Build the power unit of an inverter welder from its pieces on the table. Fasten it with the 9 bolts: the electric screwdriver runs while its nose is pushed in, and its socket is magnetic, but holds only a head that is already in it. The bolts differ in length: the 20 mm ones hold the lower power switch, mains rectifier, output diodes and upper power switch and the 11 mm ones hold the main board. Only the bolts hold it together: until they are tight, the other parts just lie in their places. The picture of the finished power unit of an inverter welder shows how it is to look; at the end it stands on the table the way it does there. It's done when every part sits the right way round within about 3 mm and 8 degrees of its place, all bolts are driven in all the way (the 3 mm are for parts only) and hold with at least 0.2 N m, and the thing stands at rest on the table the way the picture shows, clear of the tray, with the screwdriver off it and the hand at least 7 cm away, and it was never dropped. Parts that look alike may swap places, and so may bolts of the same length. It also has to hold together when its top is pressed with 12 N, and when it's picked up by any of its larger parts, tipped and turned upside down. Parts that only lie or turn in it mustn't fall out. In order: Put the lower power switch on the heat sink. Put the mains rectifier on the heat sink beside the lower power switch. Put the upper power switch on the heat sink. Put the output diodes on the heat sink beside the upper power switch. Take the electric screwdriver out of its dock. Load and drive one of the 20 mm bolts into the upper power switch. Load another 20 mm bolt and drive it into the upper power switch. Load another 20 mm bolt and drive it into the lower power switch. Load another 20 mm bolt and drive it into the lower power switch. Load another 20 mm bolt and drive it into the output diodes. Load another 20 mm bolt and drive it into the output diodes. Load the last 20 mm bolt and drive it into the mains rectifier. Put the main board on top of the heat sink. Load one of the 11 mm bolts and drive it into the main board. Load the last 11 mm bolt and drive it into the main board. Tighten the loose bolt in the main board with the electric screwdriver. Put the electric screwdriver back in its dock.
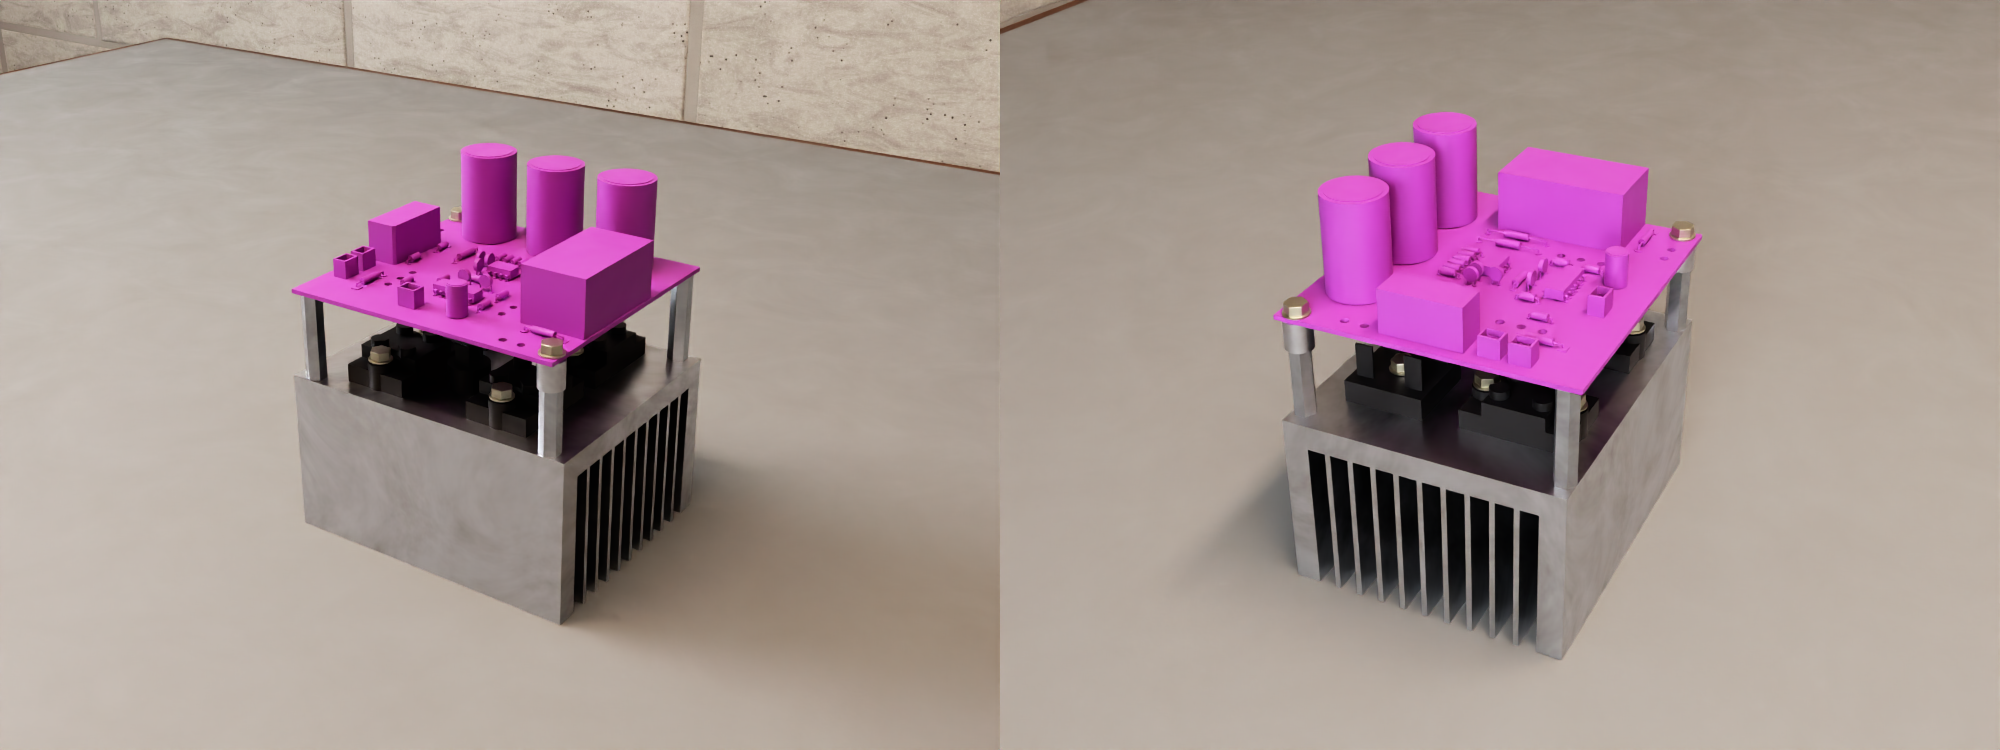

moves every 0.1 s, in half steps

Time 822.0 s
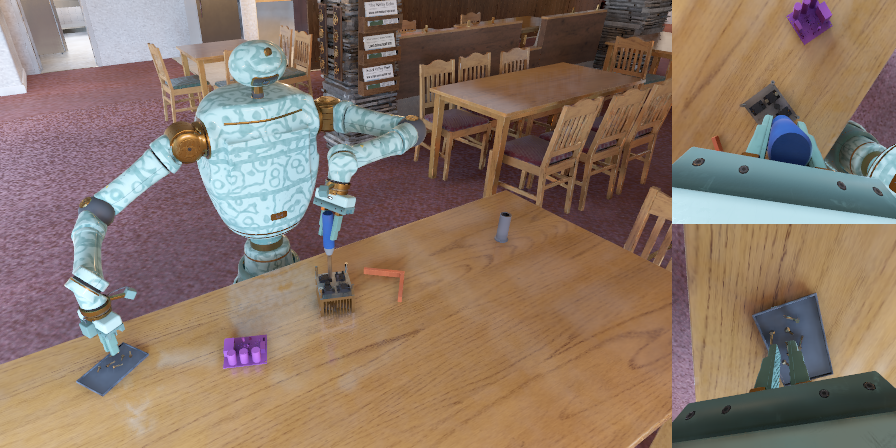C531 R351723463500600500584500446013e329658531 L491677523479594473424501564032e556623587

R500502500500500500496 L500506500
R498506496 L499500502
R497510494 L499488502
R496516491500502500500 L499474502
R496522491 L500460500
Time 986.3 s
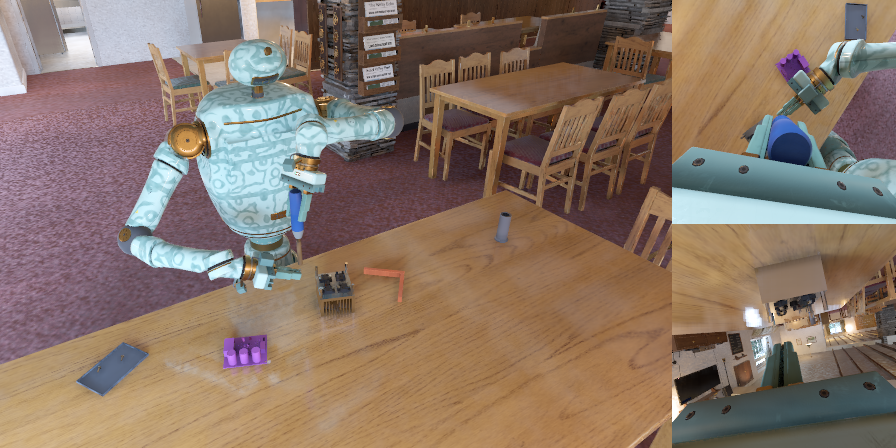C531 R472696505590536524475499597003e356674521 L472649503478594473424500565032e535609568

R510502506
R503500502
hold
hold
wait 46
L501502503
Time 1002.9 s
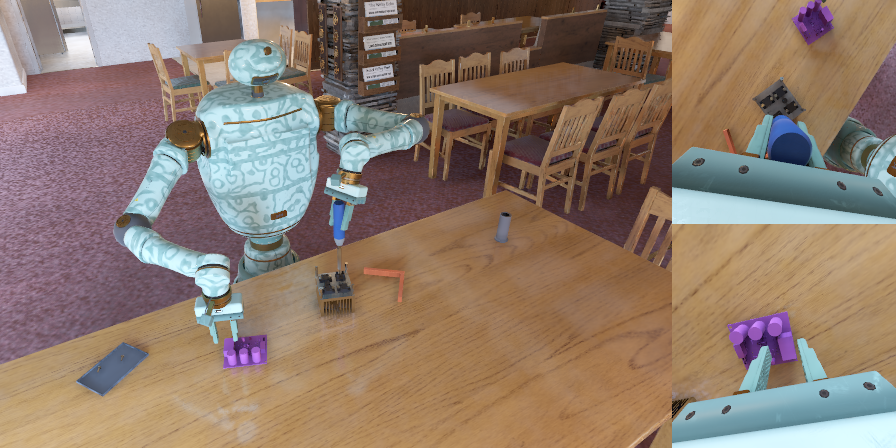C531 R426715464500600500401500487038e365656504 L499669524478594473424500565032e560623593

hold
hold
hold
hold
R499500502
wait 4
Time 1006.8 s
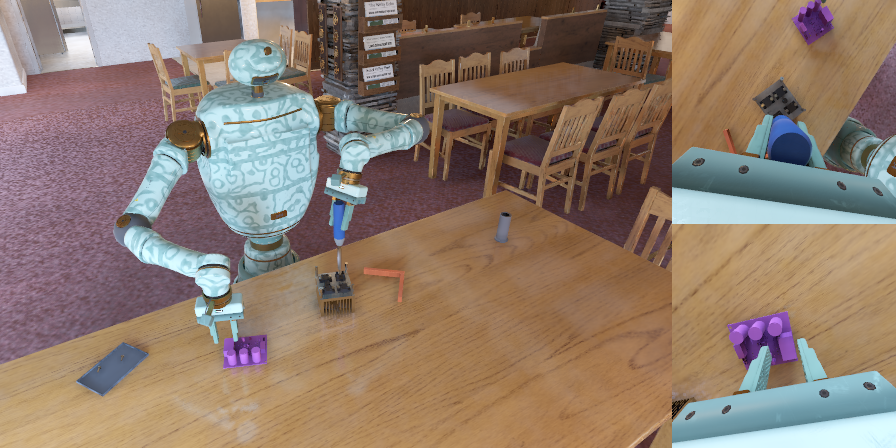C531 R426716464500600500401500487038e365656504 L499669524478594473424500565032e560623593

L502504501
L502506501
L502508501
L499508502
L499508502
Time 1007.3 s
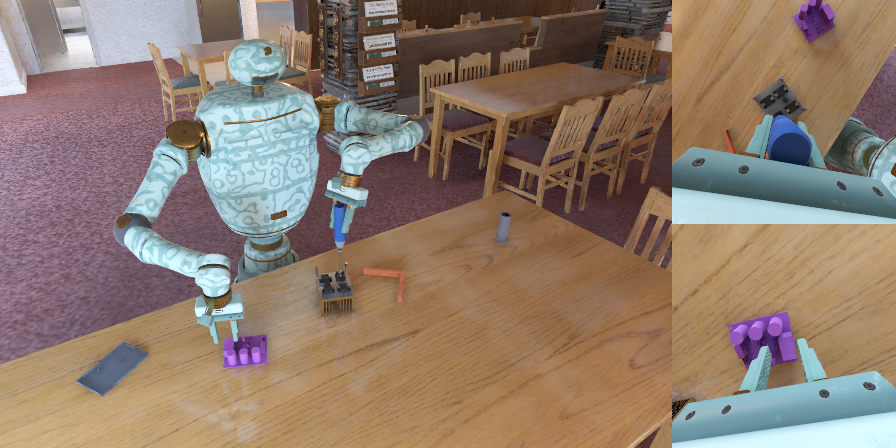C531 R426716464500600500401500487038e365656504 L499672524478594473424500565032e560625593

L499508502
L501510503
L501510503
L499508502
L499498502
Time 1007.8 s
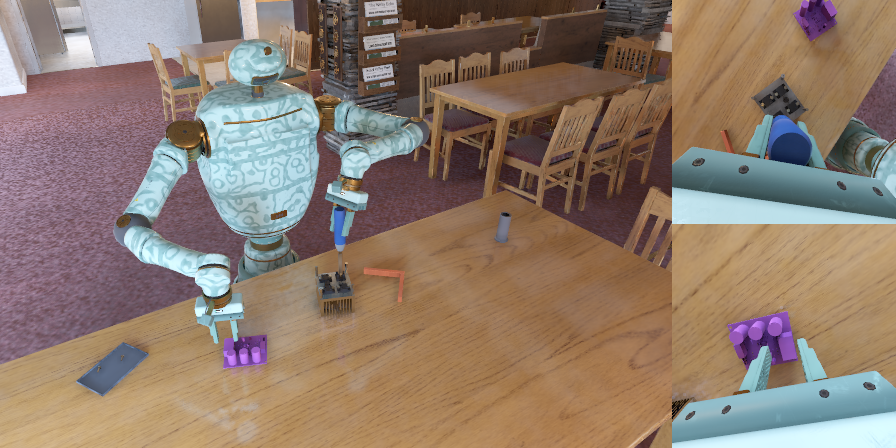C531 R426716464500600500401500487038e365656504 L499674524478594473424501565032e560626593

hold
L500498500
hold
hold
hold
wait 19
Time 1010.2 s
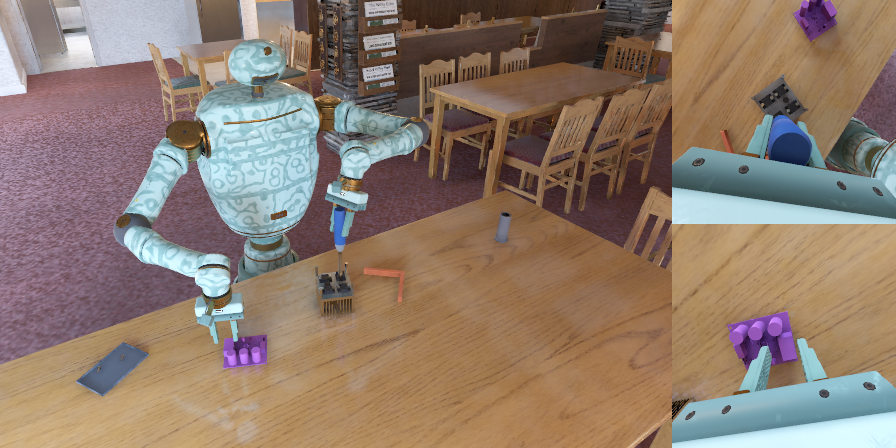C531 R426716464500600500401500487038e365656504 L499674524478594473424500565032e560626593

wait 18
L500494500
hold
L497494501
L497498501
hold
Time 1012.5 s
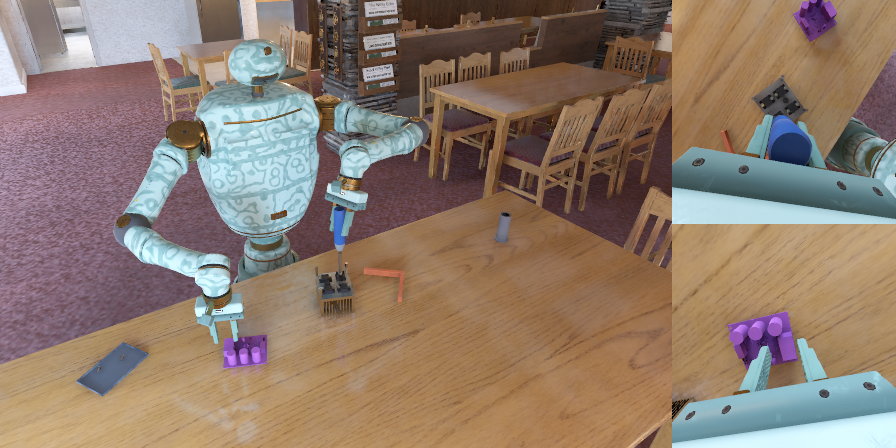C531 R426716464500600500401500487038e365656504 L499674524478594473424500565032e560626593

L499500502
L499500502
L499502502
L499504502
L499498502
hold
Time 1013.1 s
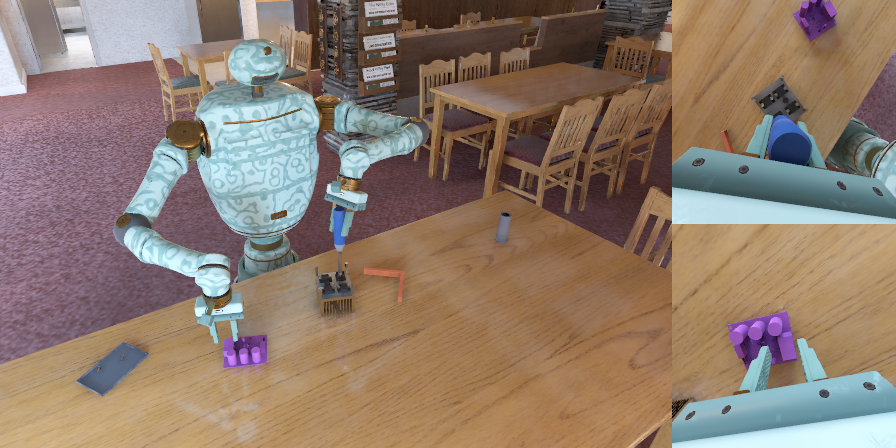C531 R426716464500600500401500487038e365656504 L499674524478594473424501565032e560626593

L500498500
hold
hold
hold
hold
hold
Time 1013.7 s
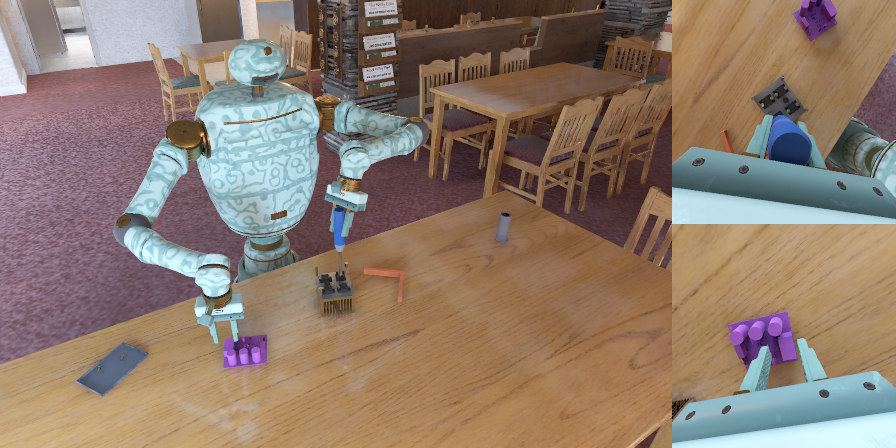C531 R426716464500600500401500487038e365656504 L499674524478594473424500565032e559626593

hold
hold
hold
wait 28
L499500502
L499506502
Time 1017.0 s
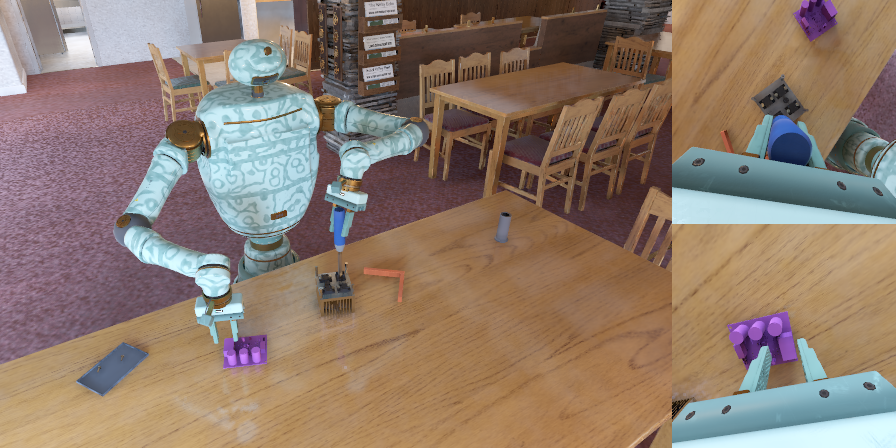C531 R426716464500600500401500487038e365656504 L499674524478594473424500565032e559626593

L499510502
L500512500
L500510500
hold
hold
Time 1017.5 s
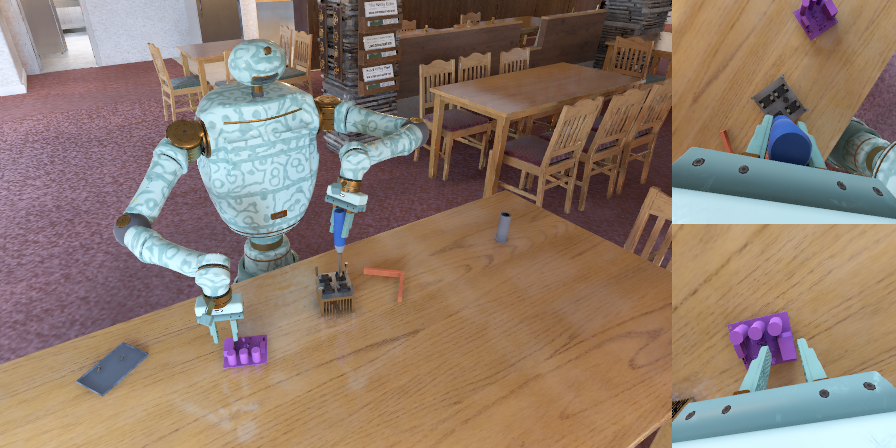C531 R426716464500600500401500487038e365656504 L499675524478594473424500564032e559627593

L498510499
hold
hold
L500508500
L500510500
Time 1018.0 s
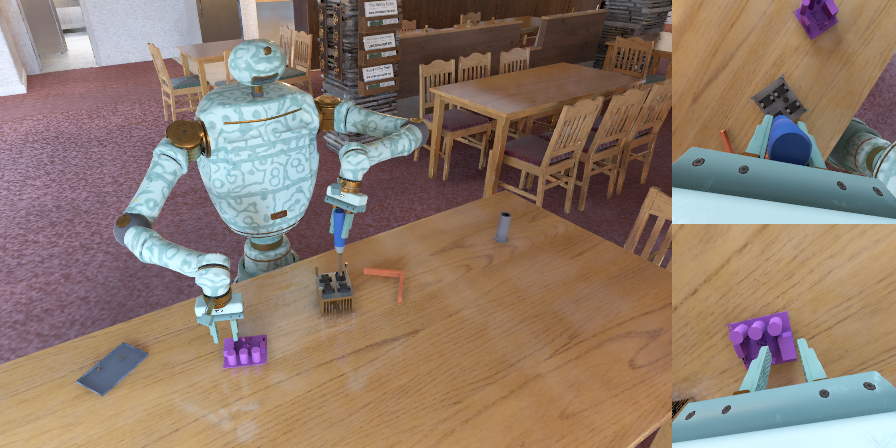C531 R426716464500600500401500487038e365656504 L499676524478594473424500565032e559627593

hold
hold
hold
L499510502
hold
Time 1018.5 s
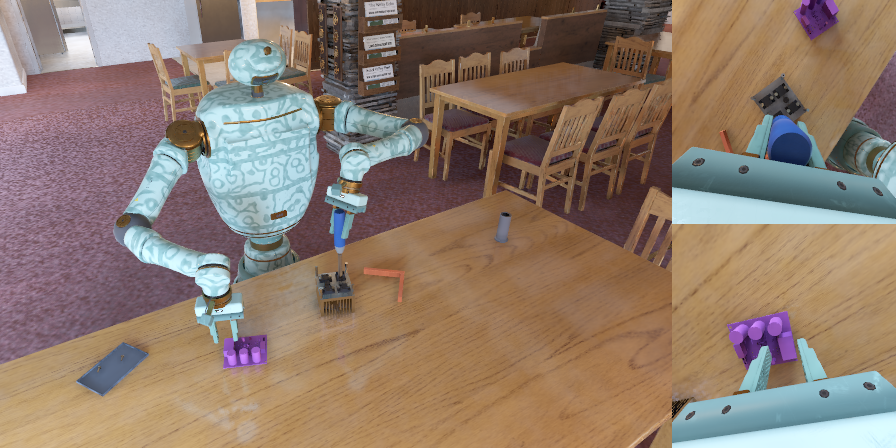C531 R426716464500600500401500487038e365656504 L499676524478594473424500564032e559627593

L500510500
hold
L498510499
hold
hold
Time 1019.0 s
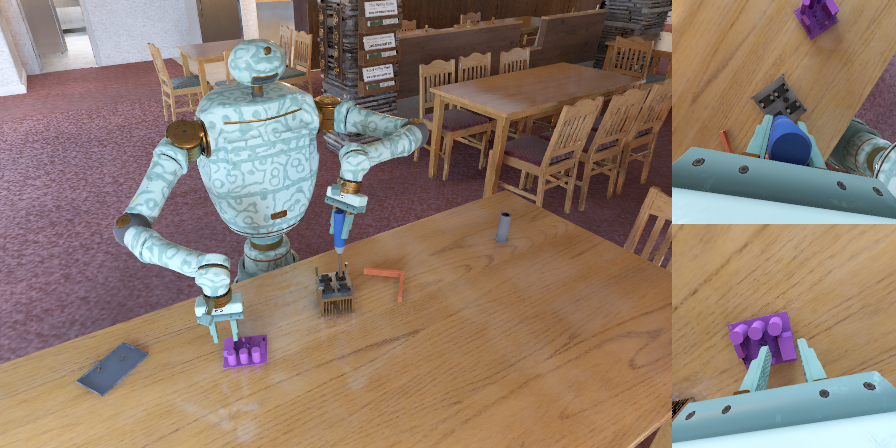C531 R426716464500600500401500487038e365656504 L499676524478594473424500564032e559627593

L500510500
L500512500
hold
hold
hold
